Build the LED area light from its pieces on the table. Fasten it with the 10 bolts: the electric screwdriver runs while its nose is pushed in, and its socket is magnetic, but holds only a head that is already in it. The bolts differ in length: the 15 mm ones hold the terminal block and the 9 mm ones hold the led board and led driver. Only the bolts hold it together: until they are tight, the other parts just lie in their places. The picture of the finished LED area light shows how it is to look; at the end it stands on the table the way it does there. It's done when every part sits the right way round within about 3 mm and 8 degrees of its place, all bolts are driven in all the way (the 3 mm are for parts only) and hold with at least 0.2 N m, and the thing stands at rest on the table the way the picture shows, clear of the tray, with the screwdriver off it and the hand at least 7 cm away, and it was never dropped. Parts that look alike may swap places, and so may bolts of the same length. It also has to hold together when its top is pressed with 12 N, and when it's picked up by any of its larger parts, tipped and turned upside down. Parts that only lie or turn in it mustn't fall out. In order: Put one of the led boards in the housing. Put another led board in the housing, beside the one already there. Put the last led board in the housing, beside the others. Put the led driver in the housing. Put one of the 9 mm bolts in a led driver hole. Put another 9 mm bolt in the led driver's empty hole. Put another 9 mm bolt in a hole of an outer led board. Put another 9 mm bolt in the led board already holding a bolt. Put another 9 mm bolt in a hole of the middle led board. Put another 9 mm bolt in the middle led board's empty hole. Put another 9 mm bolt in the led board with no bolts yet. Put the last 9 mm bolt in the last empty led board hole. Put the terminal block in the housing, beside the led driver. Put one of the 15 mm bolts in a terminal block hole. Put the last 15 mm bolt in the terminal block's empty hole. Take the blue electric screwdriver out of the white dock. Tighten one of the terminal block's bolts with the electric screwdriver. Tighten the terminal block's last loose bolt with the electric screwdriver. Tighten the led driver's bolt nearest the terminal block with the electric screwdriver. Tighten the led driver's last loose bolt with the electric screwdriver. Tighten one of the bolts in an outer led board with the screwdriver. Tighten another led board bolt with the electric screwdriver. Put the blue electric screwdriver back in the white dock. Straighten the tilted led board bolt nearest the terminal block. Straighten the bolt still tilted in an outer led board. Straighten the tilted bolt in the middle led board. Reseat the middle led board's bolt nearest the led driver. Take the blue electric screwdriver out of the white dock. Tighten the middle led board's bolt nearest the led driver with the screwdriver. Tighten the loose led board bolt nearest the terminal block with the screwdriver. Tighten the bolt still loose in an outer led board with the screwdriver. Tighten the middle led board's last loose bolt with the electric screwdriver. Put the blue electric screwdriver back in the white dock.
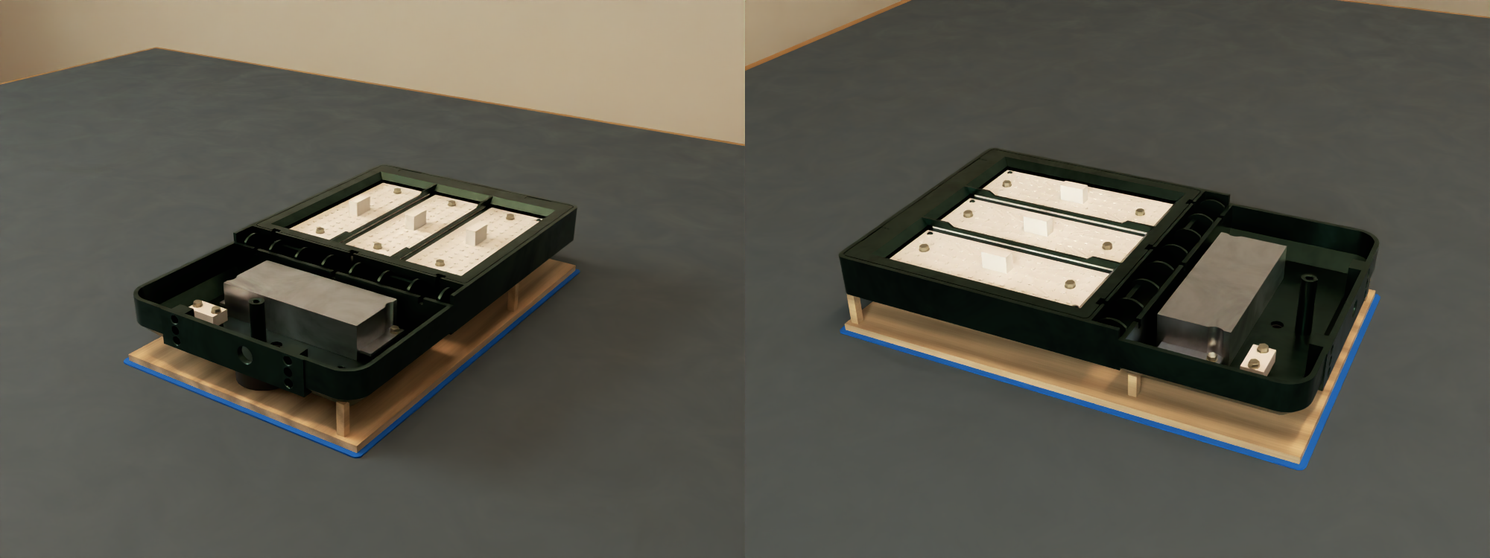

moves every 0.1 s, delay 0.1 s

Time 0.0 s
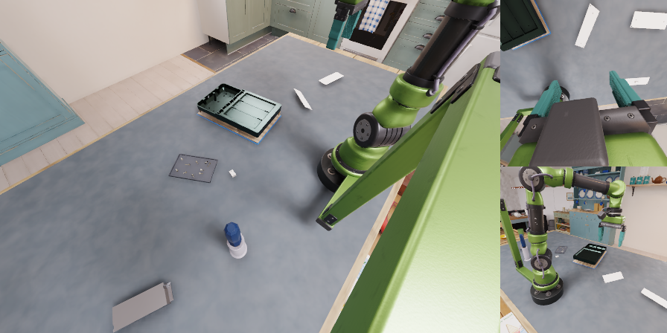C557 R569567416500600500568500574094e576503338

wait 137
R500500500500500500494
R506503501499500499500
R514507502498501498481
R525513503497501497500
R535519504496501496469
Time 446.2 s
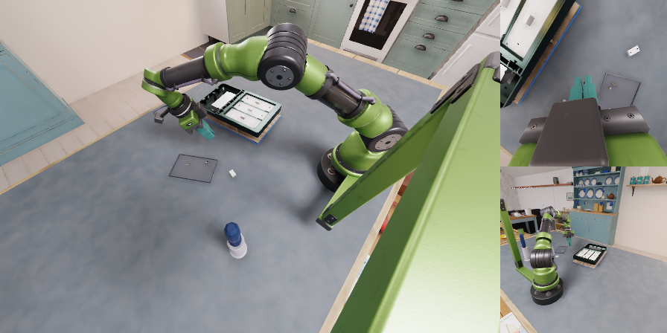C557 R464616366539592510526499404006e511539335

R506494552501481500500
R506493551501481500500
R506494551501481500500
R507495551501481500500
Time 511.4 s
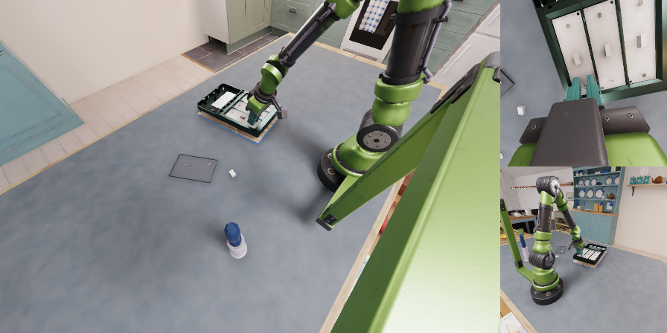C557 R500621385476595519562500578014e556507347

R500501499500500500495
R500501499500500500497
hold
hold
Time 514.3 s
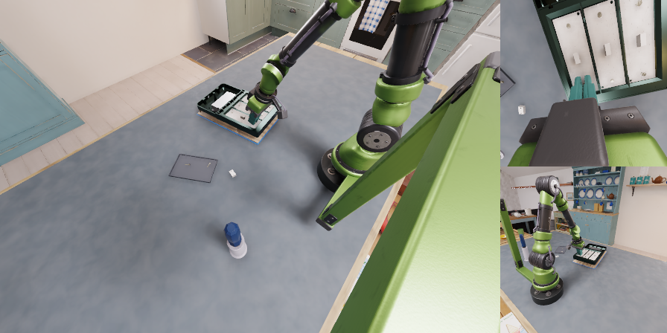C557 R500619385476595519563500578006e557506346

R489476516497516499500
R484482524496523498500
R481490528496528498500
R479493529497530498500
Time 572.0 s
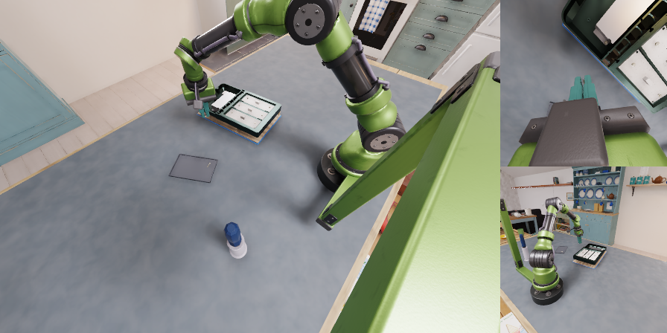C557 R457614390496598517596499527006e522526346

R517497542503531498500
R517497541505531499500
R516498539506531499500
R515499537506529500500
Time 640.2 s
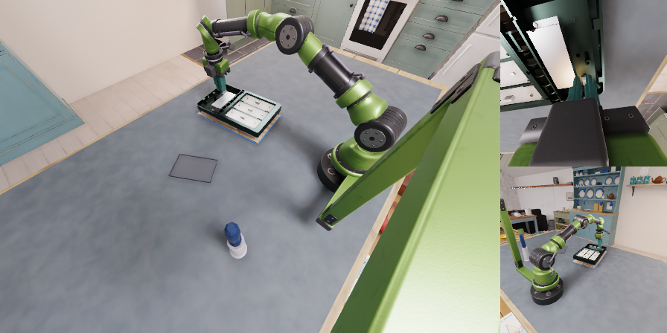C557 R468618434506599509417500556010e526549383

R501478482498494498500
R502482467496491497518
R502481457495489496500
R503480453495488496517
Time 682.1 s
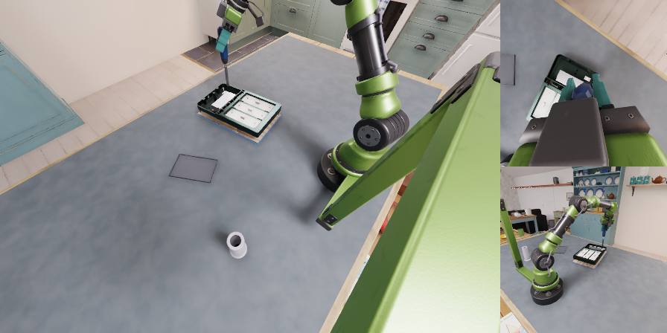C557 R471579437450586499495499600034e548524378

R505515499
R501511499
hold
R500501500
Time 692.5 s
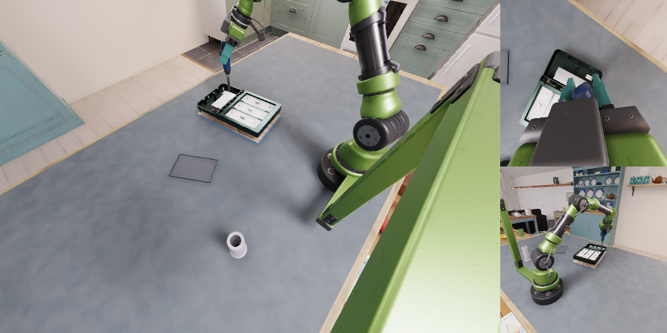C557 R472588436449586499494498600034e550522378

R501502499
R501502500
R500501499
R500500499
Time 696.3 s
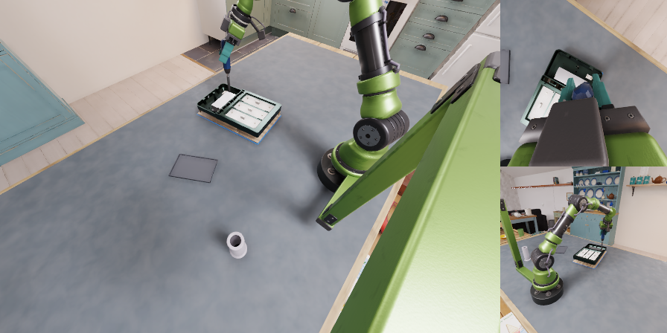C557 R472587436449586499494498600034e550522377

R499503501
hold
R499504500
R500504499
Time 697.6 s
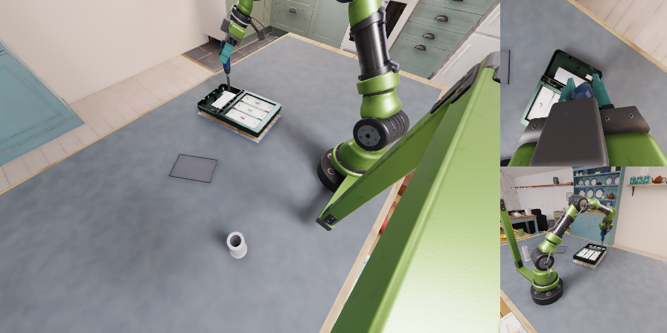C557 R472588436449586498494499600034e550523378

R500504498
hold
R501504499
hold
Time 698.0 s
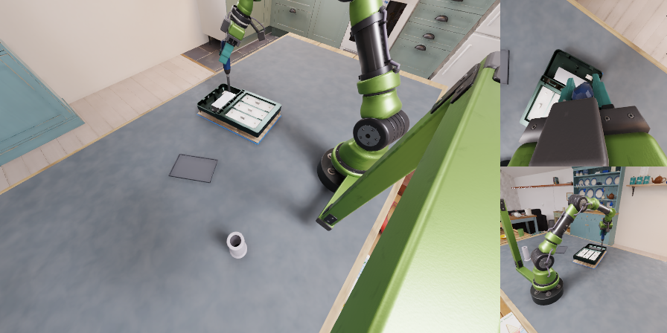C557 R472588436449586499494498600034e550522377

R500504500
R500504501
hold
hold
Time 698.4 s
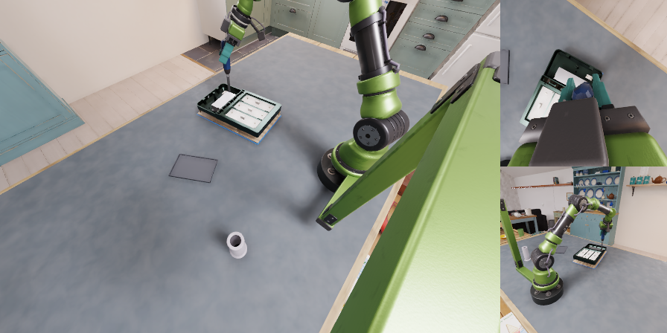C557 R472588436449586498494498600034e550522378

R500505500
R500505499
hold
R500505499
R501505499
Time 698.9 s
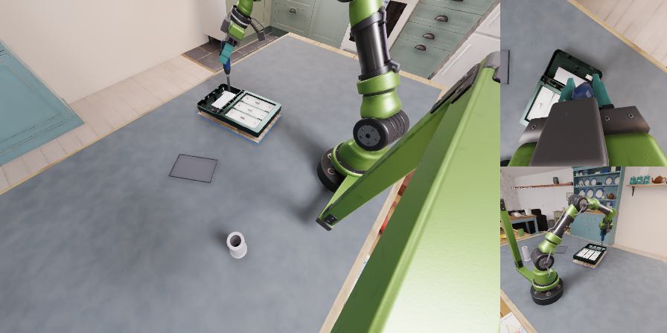C557 R472588436449586499494498600034e550522378

hold
R500505500
hold
hold
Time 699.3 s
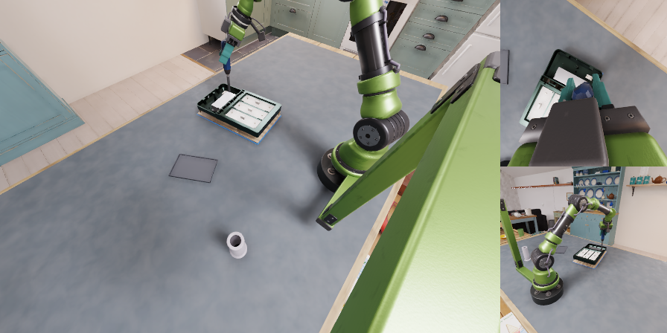C557 R472588436449586499494498600034e550522378

hold
hold
hold
R500505499
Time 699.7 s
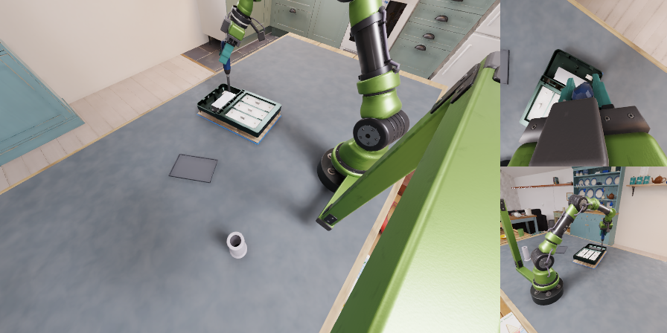C557 R472588436449586499494498600034e550522378

hold
hold
R500506500
hold
hold
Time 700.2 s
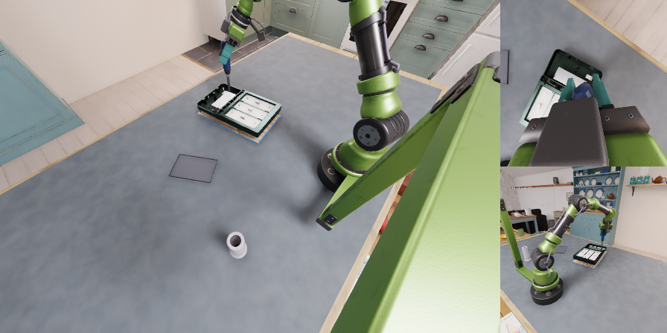C557 R472588436449586499494498600034e550522378

hold
R500506500
hold
R500507500
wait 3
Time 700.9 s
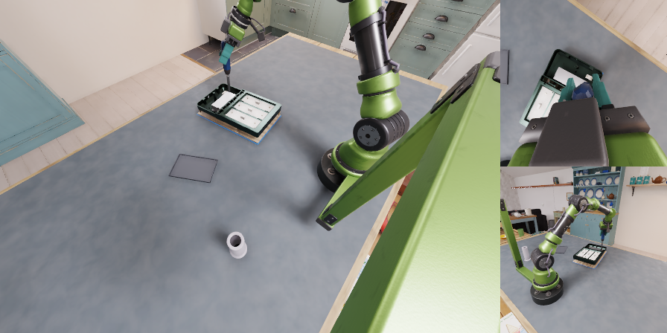C557 R472588436449586499494498600034e550523378

R501507500
R501508500
R500508500
hold
hold
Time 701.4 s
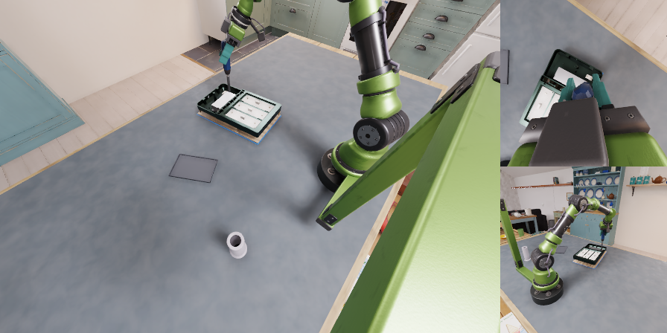C557 R472588436449586498494498600034e550522378

R500509500
hold
hold
hold
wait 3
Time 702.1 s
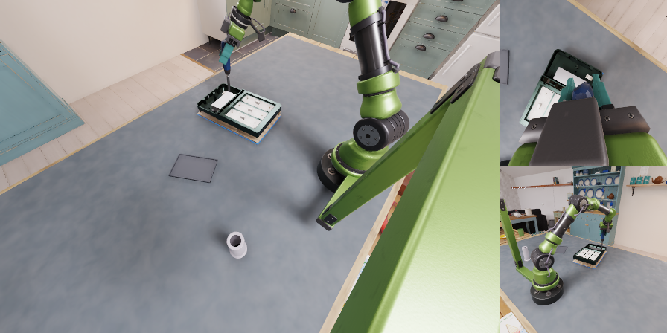C557 R472588436449586498494498600034e550523378

hold
hold
R500509499
hold
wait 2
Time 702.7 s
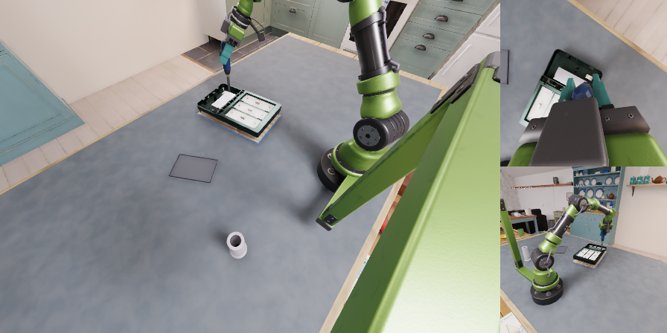C557 R472588436449586499494498600034e550522378

hold
hold
hold
hold
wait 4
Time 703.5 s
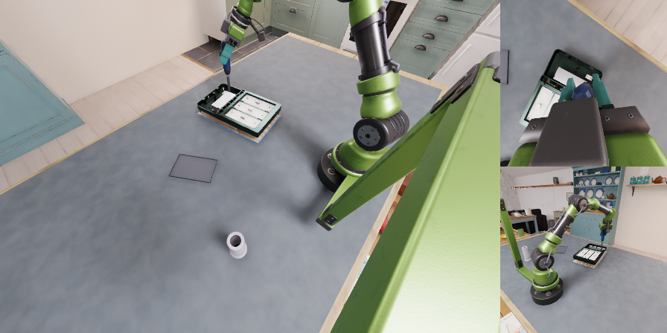C557 R472588436449586499494498600034e550522378

hold
hold
hold
hold
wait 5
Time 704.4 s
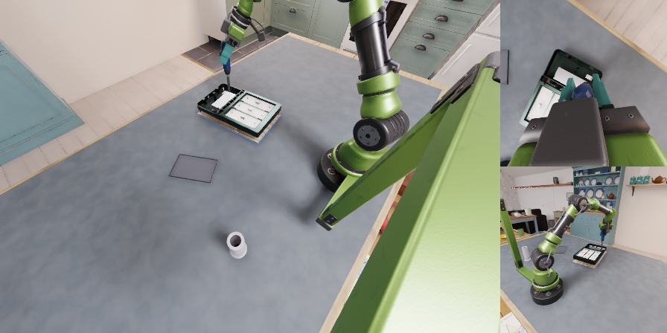C557 R472588436449586499494498600034e550522378

hold
hold
hold
hold
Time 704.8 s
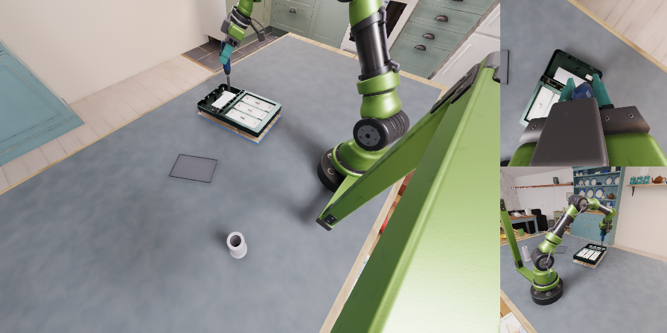C557 R472588436449586499494498600034e550522378

hold
R500507500
R500506500
R500505500
R500504500
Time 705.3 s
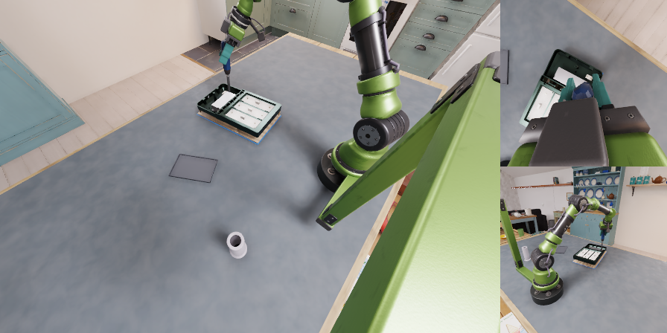C557 R472588436449586499494498600034e550522378

R500503500
R500502499
R500502499
R500501499
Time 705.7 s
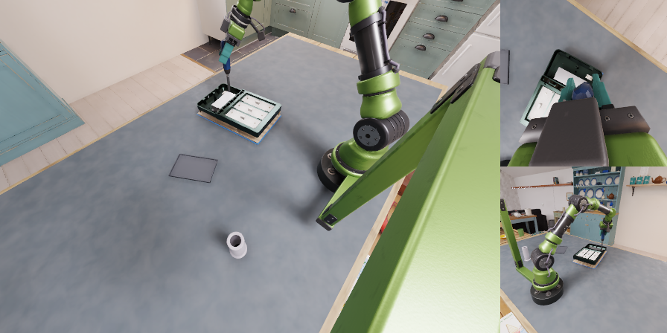C557 R472588436449586499494498600034e550522378

R500501499
R500500499
R500499500
R500498500
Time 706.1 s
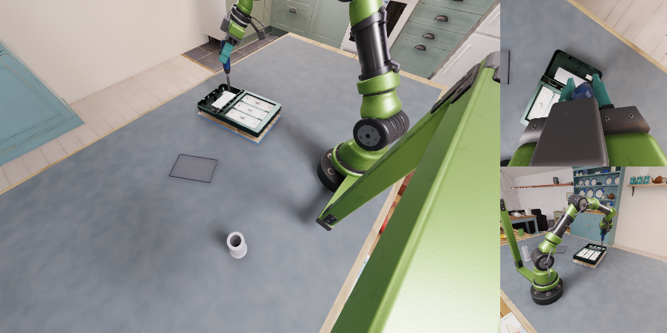C557 R472587436449586499494498600034e550522377

hold
hold
hold
hold
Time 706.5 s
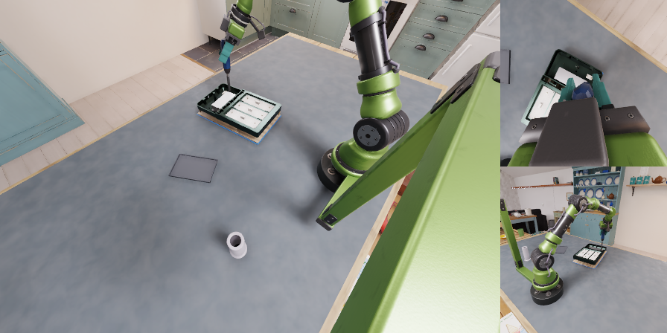C557 R472587436449586498494499600034e549522378

hold
hold
hold
hold
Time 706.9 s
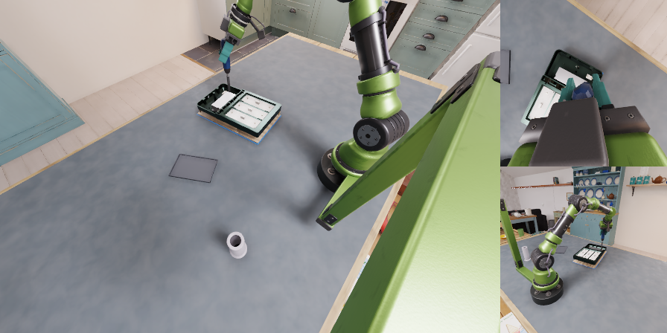C557 R472587436449586498494498600034e550522378

hold
hold
hold
hold
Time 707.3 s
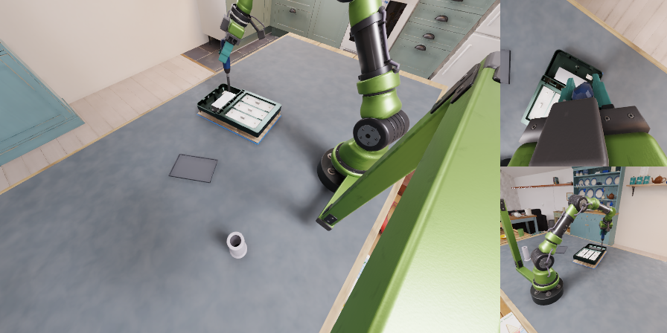C557 R472587436449586498494498600034e549522378

hold
hold
hold
hold
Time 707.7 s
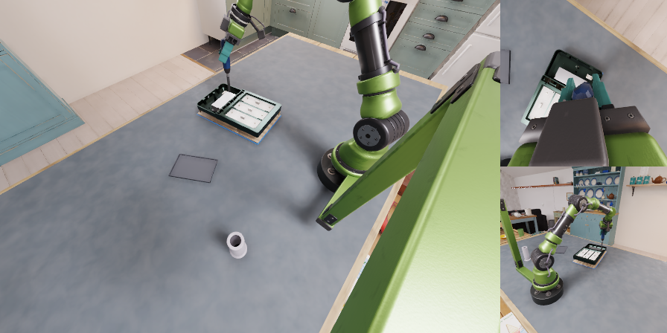C557 R472587436449586498494498600034e549522378

hold
hold
hold
hold
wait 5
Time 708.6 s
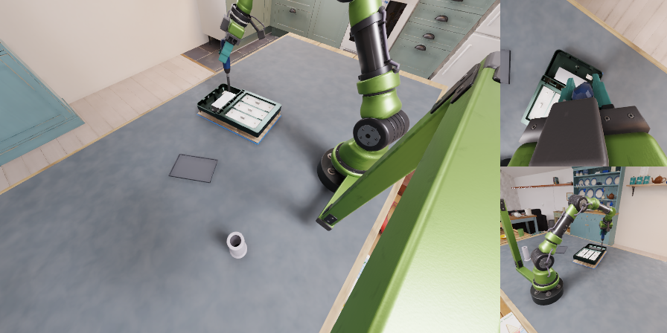C557 R472587436449586498494498600034e550522378

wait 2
R501500500
R501501500
R500502501
R500503501
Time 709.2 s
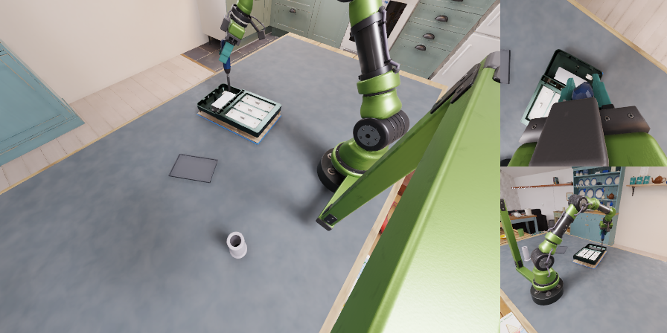C557 R472587436449586498494498600034e550522378

R500503500
R499504500
hold
R500503499
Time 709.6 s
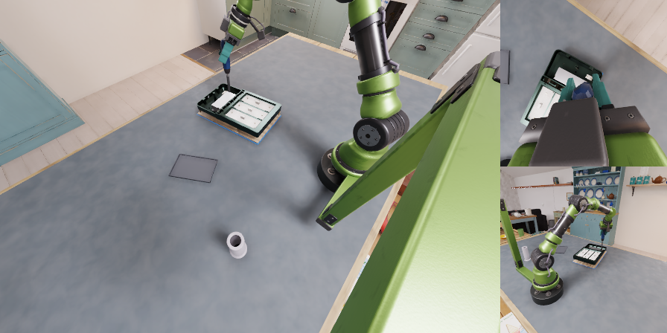C557 R472588436449586498494499600034e549523378

R501503499
R501503498
R501503499
R501503500
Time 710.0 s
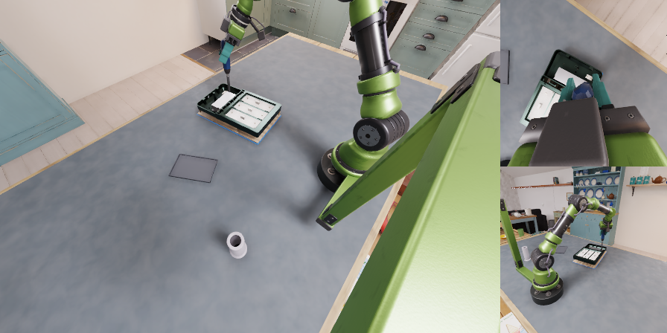C557 R472588436449586499494498600034e550522377

R501503501
R501504501
hold
R500504500
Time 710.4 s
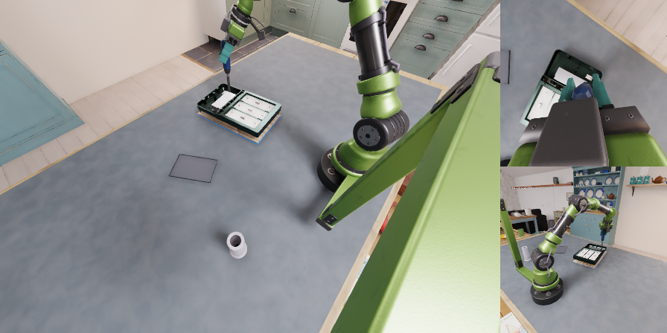C557 R472588436449586498494498600034e550522378

hold
R499504499
R500504498
R501504498
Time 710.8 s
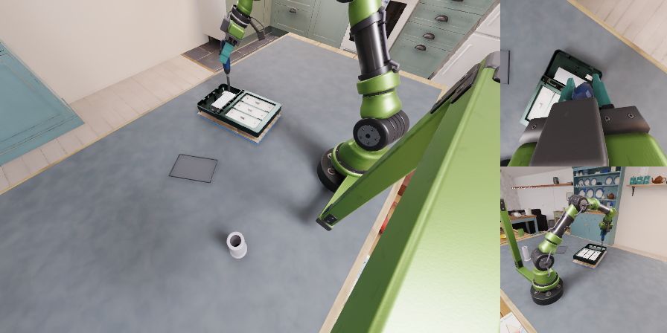C557 R472588436449586499494498600034e549523378

R502504499
hold
R501505500
R500505500
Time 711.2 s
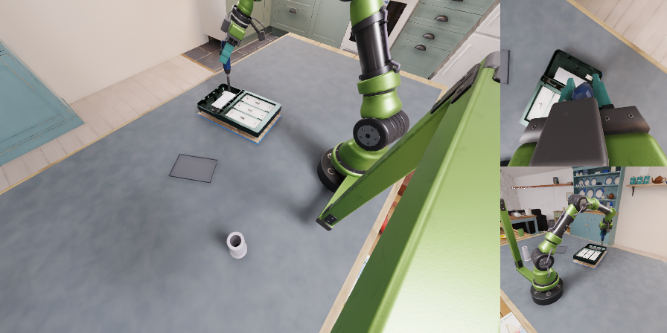C557 R472588436449586499494498600034e550522377

hold
R500505500
R500505500
hold
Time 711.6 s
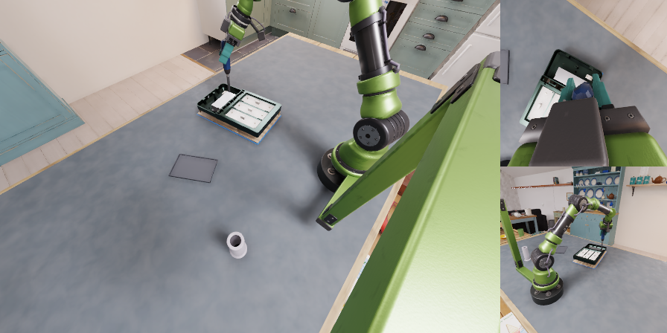C557 R472588436449586499494498600034e550522378

R500505499
hold
hold
hold
R500505500
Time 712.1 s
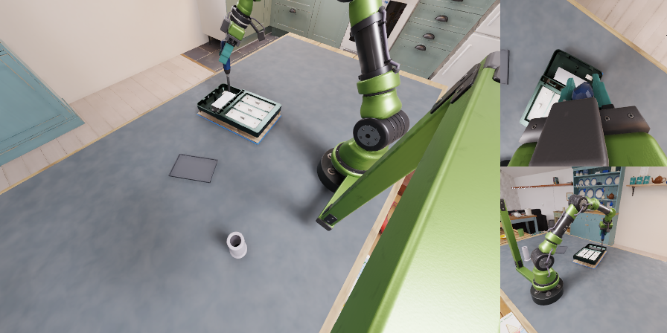C557 R472588436449586499494498600034e550522378

hold
hold
hold
hold
R501506499
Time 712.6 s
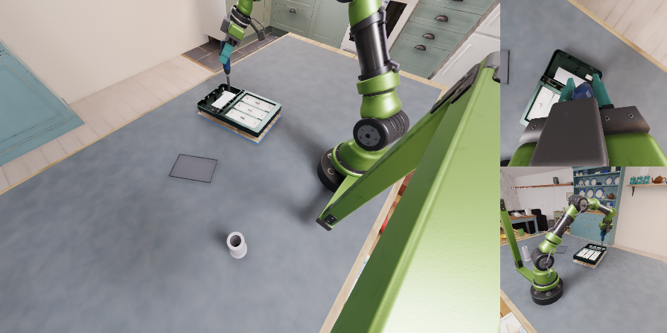C557 R472588436449586499494498600034e550523378

hold
R500506500
hold
hold
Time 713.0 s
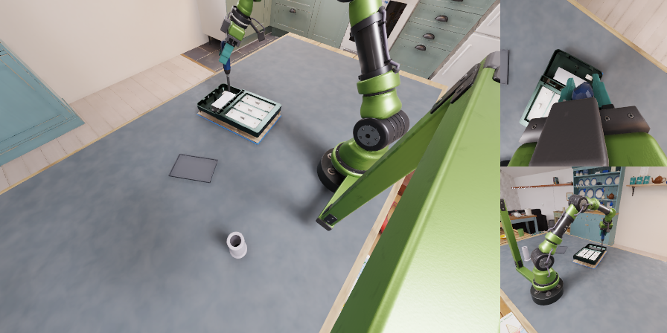C557 R472588436449586499494498600034e550522378

hold
hold
hold
hold
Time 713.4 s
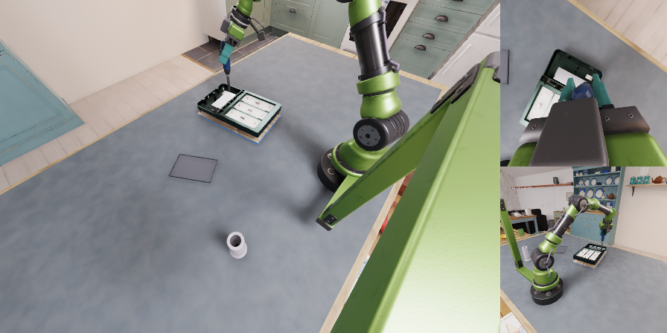C557 R472588436449586499494498600034e549523378

R501507499
hold
R501507499
hold
R500508500
hold
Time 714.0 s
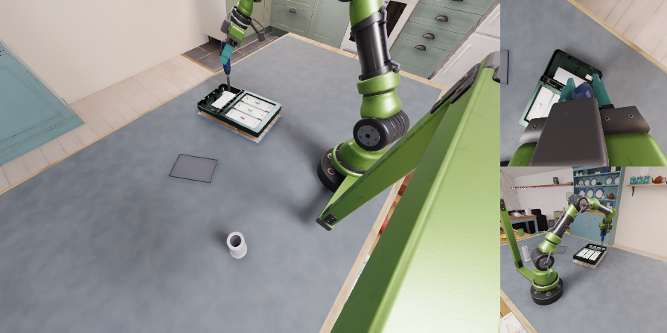C557 R472588436449586499494498600034e550522378

hold
hold
hold
hold
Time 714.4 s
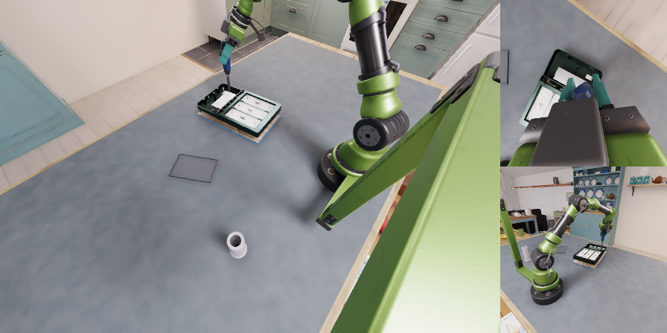C557 R472588436449586499494498600034e550522378

hold
hold
R500509500
hold
hold
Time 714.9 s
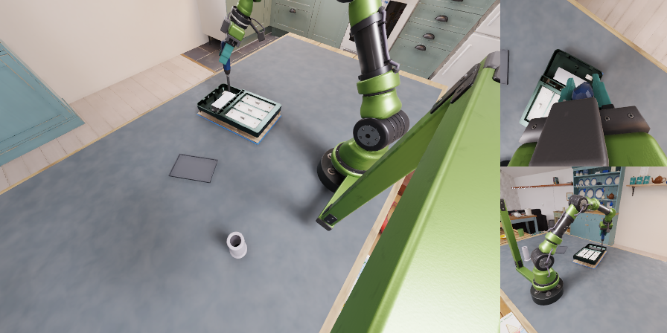C557 R472588436449586499494498600034e550523378

hold
R500510500
hold
R501511500
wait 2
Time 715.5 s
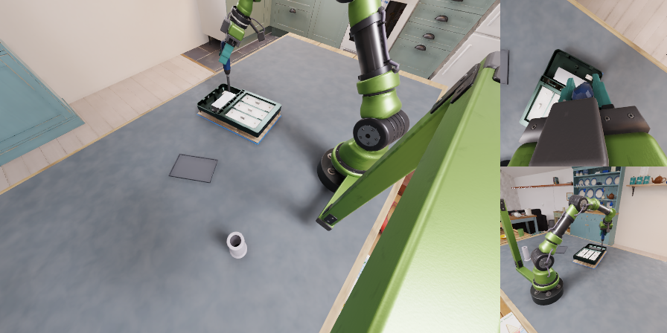C557 R472588436449586498494498600034e550523378

R500512500
hold
hold
hold
hold
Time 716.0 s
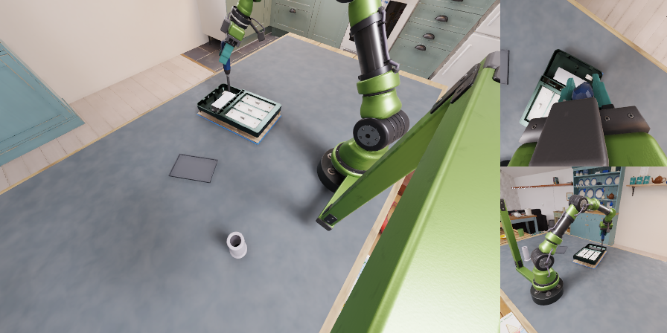C557 R472588436449586498494498600034e550523378

hold
hold
hold
hold
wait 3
